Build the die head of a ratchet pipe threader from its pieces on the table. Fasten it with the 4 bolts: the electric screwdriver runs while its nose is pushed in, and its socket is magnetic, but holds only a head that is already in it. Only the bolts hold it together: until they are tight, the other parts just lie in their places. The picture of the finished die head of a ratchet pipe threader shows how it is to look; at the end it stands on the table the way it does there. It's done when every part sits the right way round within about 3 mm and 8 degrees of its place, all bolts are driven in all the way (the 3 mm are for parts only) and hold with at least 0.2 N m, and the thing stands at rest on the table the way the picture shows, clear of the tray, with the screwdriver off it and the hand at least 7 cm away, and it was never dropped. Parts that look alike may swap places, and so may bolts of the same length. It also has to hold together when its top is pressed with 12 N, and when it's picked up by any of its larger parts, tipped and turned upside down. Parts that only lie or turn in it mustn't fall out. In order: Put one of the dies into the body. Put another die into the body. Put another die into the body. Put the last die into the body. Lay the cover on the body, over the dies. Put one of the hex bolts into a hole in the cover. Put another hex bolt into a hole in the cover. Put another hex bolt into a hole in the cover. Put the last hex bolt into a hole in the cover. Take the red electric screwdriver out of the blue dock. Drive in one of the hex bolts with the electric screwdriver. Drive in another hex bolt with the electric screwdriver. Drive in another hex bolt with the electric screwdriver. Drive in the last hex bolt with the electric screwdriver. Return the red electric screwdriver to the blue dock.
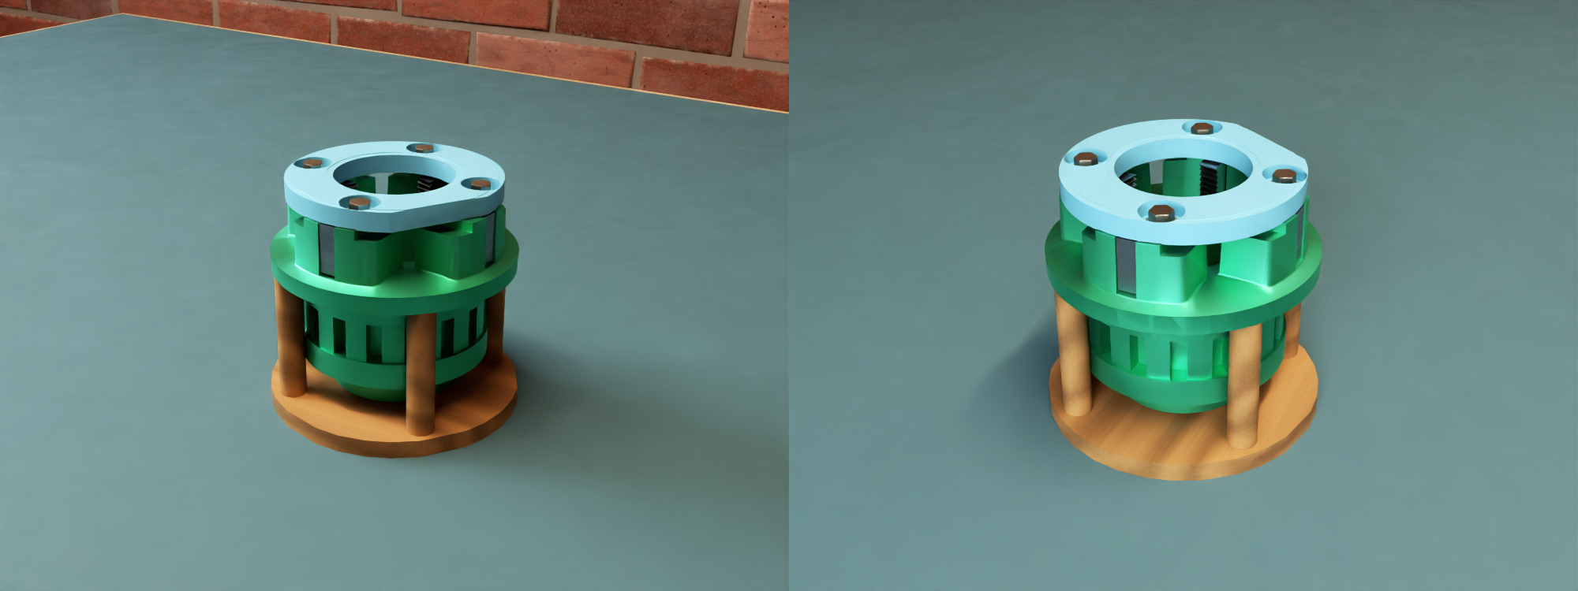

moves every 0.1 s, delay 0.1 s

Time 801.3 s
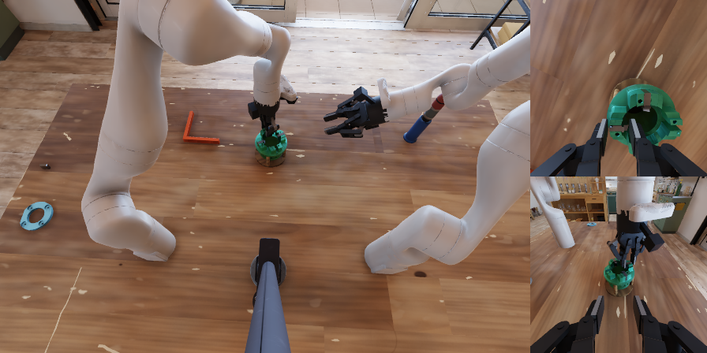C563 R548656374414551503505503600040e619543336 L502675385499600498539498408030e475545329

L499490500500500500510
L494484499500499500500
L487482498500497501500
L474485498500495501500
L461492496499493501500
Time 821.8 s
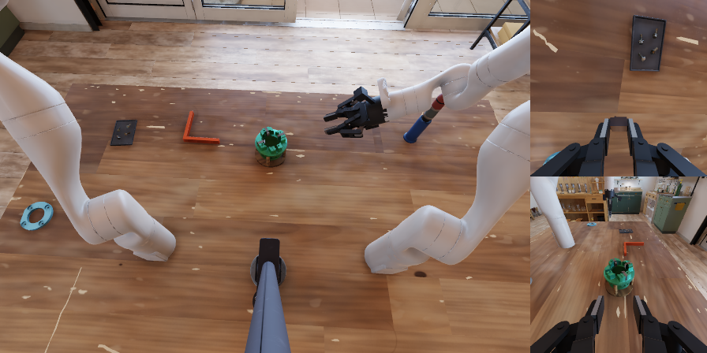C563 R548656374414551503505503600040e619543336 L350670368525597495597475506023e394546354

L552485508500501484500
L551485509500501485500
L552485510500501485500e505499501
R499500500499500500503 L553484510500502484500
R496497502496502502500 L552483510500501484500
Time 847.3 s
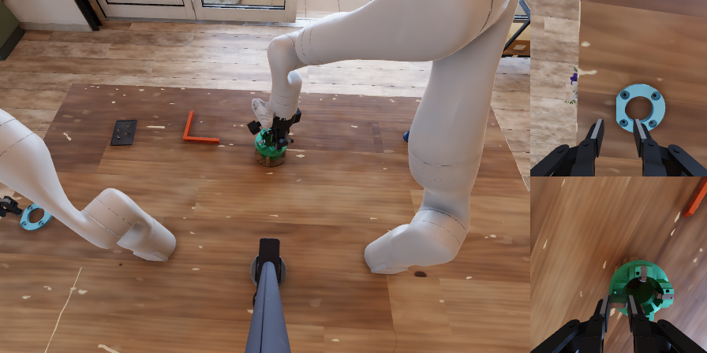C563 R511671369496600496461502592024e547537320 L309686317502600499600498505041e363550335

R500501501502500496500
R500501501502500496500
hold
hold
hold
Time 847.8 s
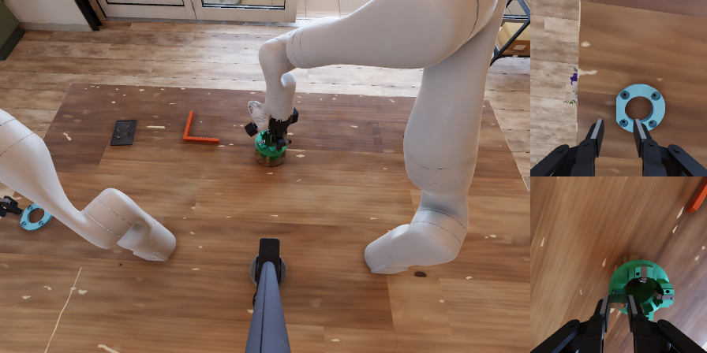C563 R510671369501600498461502592024e544538319 L309686317502600499600498505041e363550335

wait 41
R501503500
R501506500
R501509500
R501509500
R501508500
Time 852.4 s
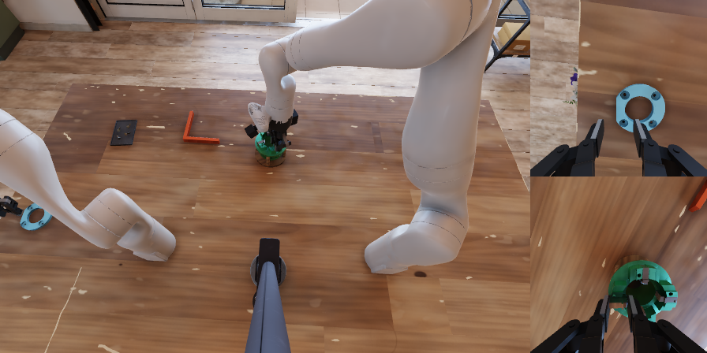C563 R510674369501600498461502592024e543539320 L309686317502600499600498505041e363550335

R501506500
R501503500
R501501500500500500515
R501500500500500500506
hold
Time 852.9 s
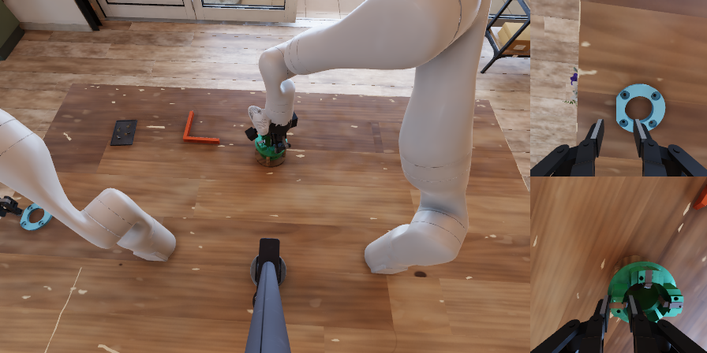C563 R510676369501600498461502592024e542540321 L309686317502600499600498505041e363550335

hold
hold
hold
hold
R499500501
R499500502
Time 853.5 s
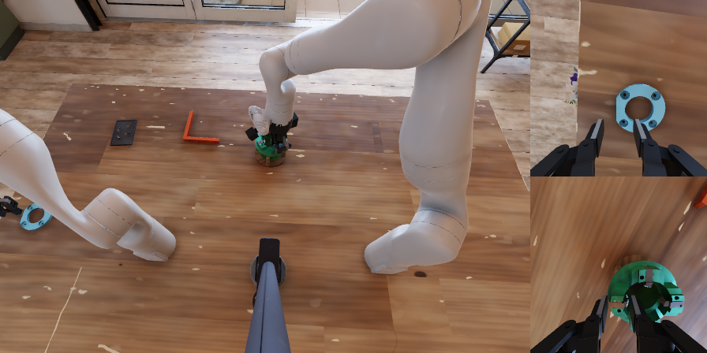C563 R511676369501600498461502592030e542540321 L309686317502600499600498505041e363550335

R499500503
R499500503
R499500503
R499500502
hold
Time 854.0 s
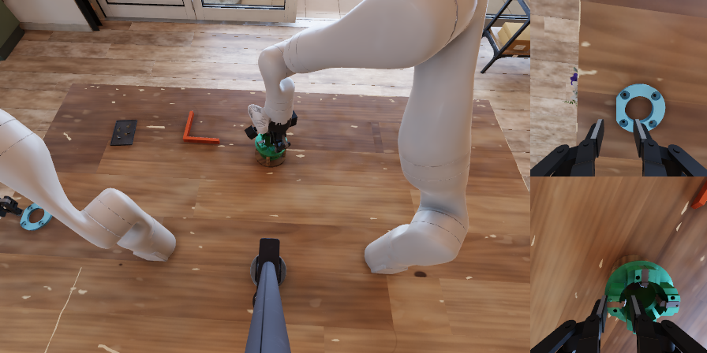C563 R510676370501600498461502592030e542540321 L309686317502600499600498505041e363550335

hold
R499500500
R500500499
R500500498
R501499498
hold
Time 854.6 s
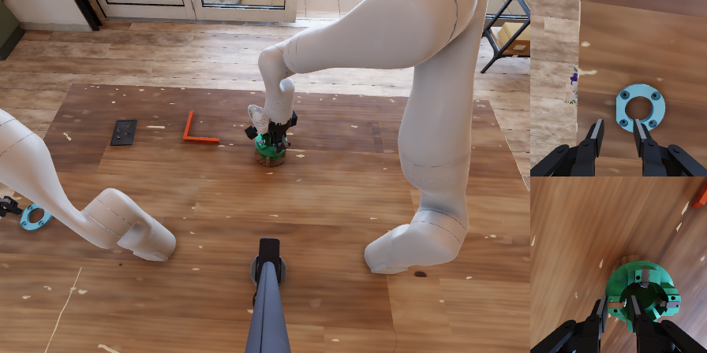C563 R510676370501600498461502592030e542540321 L309686317502600499600498505041e363550335

hold
hold
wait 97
R500498500 L503501501500498500500
R500494500 L507503503500494500500
R499489500 L513505506500489500500
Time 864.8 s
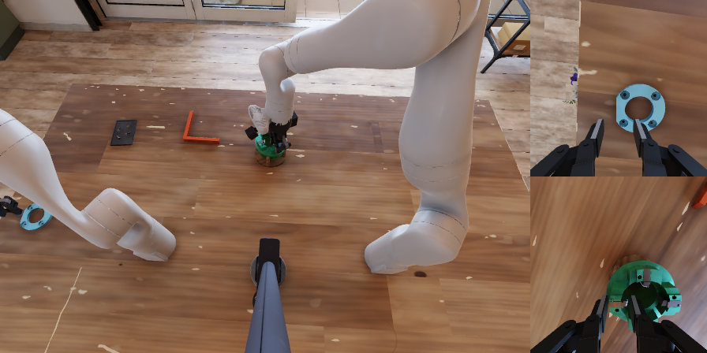C563 R510676369501600498461502592030e542540321 L309686318502600499600498506041e363550335

R499483500 L519506509499483500500
R500483500 L523507510499479500500e514500519
R500486501 L525508511500477501500
R500492500 L524510509500479501500
L520510509500483500500
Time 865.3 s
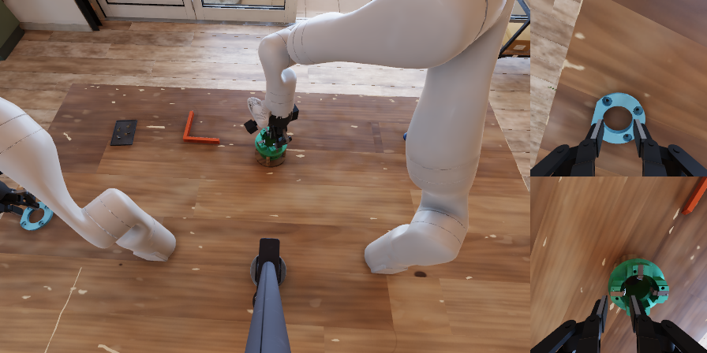C563 R510668369501600499461502592030e545537318 L319690321502600499593498537041e369550342

L513511505499488500500
L507513502500494500500
L503512500500498500500
L500509499
L500506500
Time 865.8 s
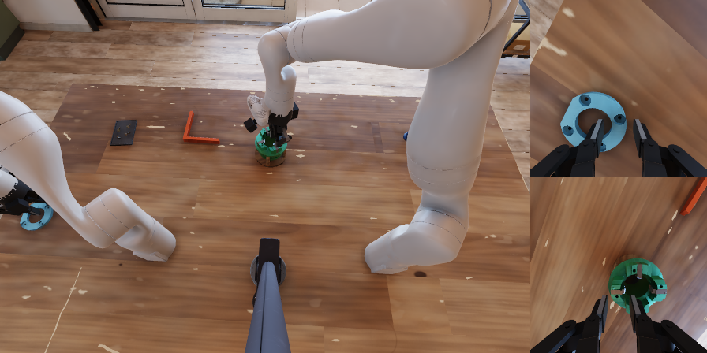C563 R510667369501600498461502592030e546537317 L325696324502600499584499554041e369552345

hold
L500500501500500500469
hold
hold
hold
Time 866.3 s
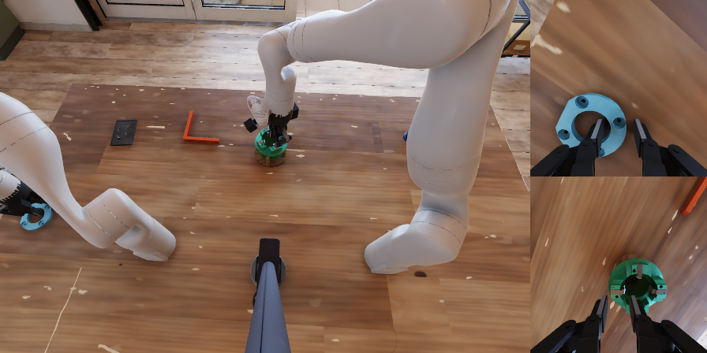C563 R510667369501600498461502592030e545537317 L326697324502600499584499554040e368553346

hold
hold
hold
hold
hold
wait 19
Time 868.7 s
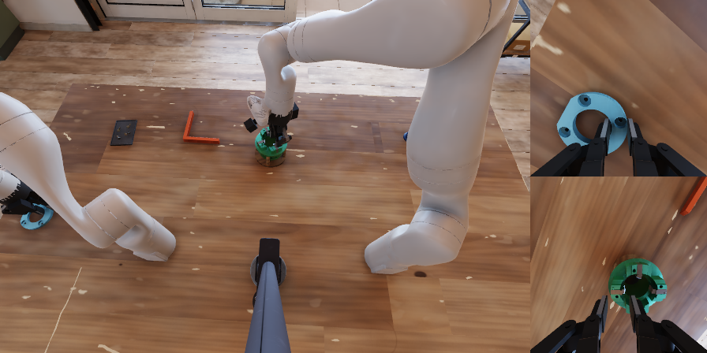C563 R510667369501600498461502592030e545537317 L325697324502600499584499554023e368553346

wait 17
R501500500500500500520 L500500500
R506498501 L500496500
R514496502500501500500 L500490500
R527492504500502500500 L500481501500501500500
R538489505500502500500 L504473502500503500500e522486499
R546487509500502500500 L513472508500508500500
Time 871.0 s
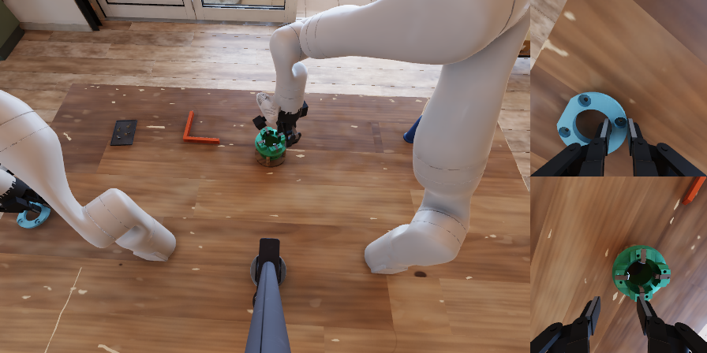C563 R518665370501600498463502593050e549535317 L326692324502600499585498553023e371551345

R548486510500502500500 L523475513500513500500
R550485510500503500500 L534480517500519500500
R550485510 L540482520501523501500
R551486510499502499500 L543484522500525501500
R551486512499503499500 L544484524500526500500
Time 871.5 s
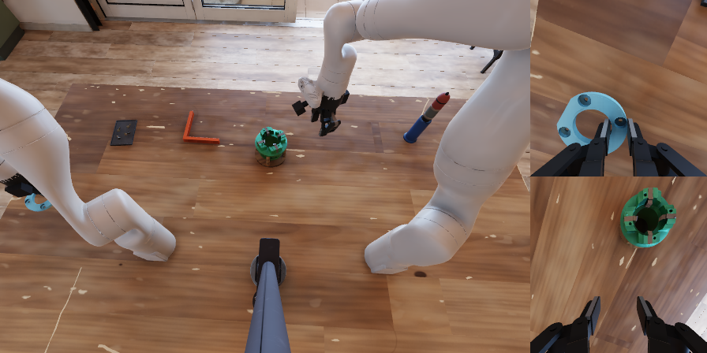C563 R545658375500600499467501594050e563530313 L342680332501600500597499524023e389539340

R552485511500503499500 L543484524500526500500
R552485510500503500500 L543484523500525500500
R551485510500503500500 L544484523500525500500e536486477
R550486510 L544484523501526500500
R550486511500502499500 L545484523501526501500
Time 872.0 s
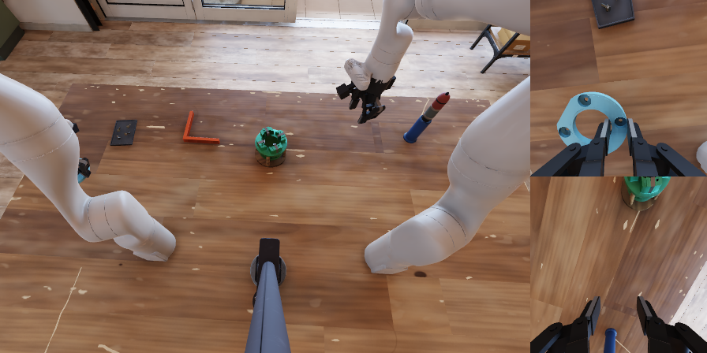C563 R572650380501600498471502596050e573528312 L365672345501600499597499476023e410530329

R551486511500503499500 L545484523501525501500
R551486511500503499500 L545484523500525501500
R550486511499503500500 L545484522500526500500
R550487510499503500500 L545484523501526500500
R550488510 L546484522501525500500
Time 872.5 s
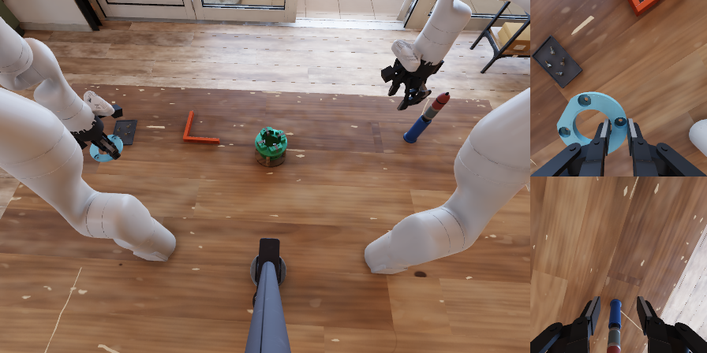C563 R599642386501600498476502597050e580528315 L389664358499600500575501434023e421525313

R550489510500502499500 L547486521501525501500
R551487511500503499500 L548489518501526501500
R549487512500503500500 L549494513501526501500
R547489512500503500500e512510523 L550497508501526501500
R538496509 L551500505501526501500
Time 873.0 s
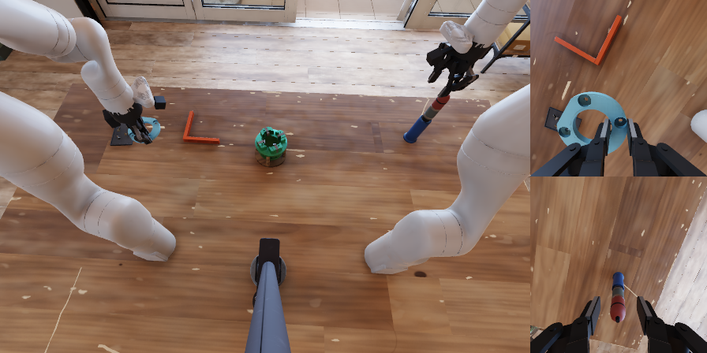C563 R626635391501600498480502598050e587531324 L415658367497600502537503407023e423524306

R528504506500501500500 L552501504501527501500
R516508503 L551503505500527501500
R506510501 L551504505500526501500
R500506500 L550504505501526501500
R500504499 L550503503501527501500e518503511
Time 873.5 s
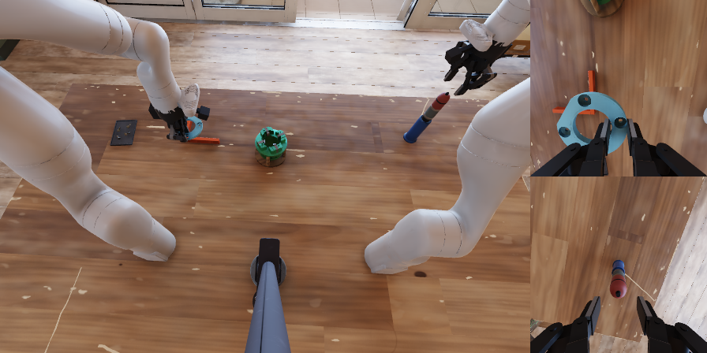C563 R636637393501600498482503598050e591535331 L444660369496600504488504401023e427525309

R500500500 L551502503501527501500
L552502504500526501500
L552502504500526501500
L552503504500527502500
L552503505501527502500
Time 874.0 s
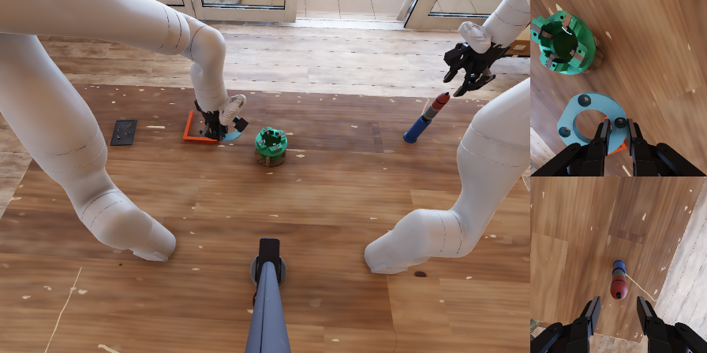C563 R636638393501600498482503598050e591535331 L471661371496600506442503419023e438527317

L551503505501526501500
L547505505501524501500
L542508505501521501500
L530512503500515501500
L517515501500509500500
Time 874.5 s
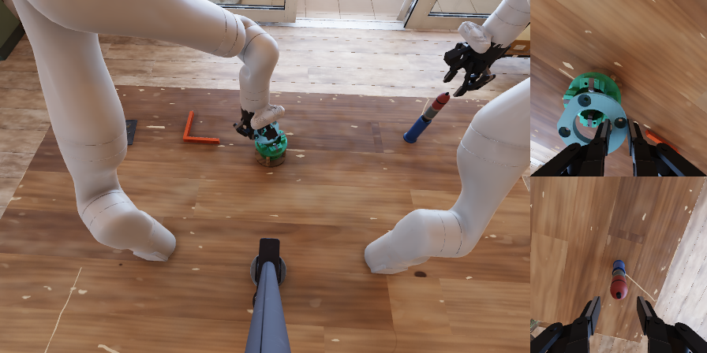C563 R636638393501600498482503598050e591535331 L497665373496599509413501451023e451533326

L507514500
L502510500
L500505501e504501498
L499502500
hold
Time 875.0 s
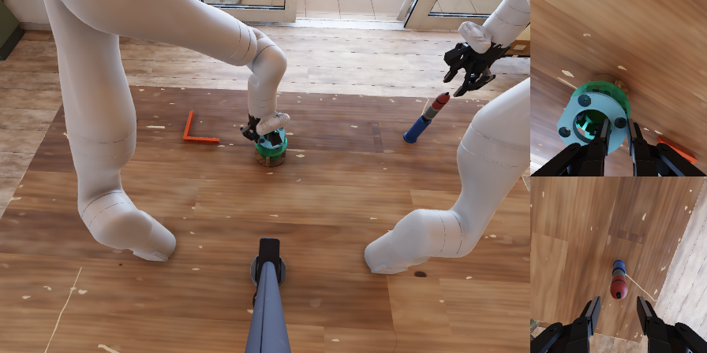C563 R636638393501600498482503598050e591535331 L500671373496600509410500456023e456536330

L499499500501500500500
hold
hold
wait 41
L501500500
L501501500
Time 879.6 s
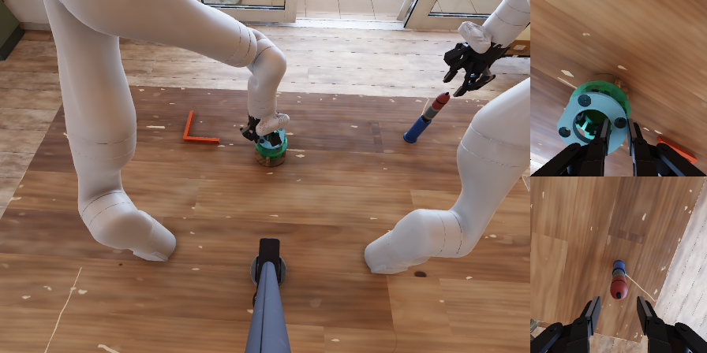C563 R636638393501600498482503598050e591535331 L499671373496599510410501456023e457536329

hold
L500501499
L500502499
L500502500
L500502500
